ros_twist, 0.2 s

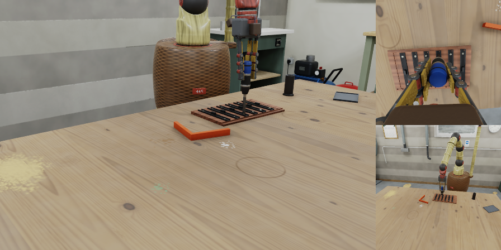R 582 79 159, 5 3 -100, 44 -90 -1, 31. Base. Camera 1772 -334 389, -93 17 -32, 17 98 2

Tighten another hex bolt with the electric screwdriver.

twist: {linear: {x: 0.004, y: 0.000, z: -0.005}, angular: {x: -0.02, y: -0.02, z: 0.00}}
gripper: {position: 0.000}
cmd_vel: {linear: {x: 0.000, y: 0.000}, angular: {z: 0.00}}
